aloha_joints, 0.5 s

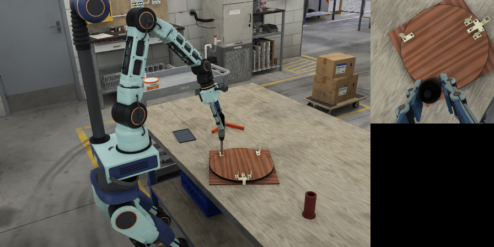R joints -23 12 -14 126 -20 33 70, 456 4 949, 22 -21 -95, -70 -71 -1, 30. Torso joints 331. Base. Camera -314 -1274 1635, 38 83 -41, 90 -44 -6
[-0.398, 0.213, -0.251, 2.191, -0.346, 0.580, 1.214, 0.22, 0.331, 0.000, 0.000, 0.000]

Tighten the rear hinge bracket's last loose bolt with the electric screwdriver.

[-0.397, 0.204, -0.250, 2.186, -0.344, 0.593, 1.210, 0.11, 0.331, 0.000, 0.000, 0.000]
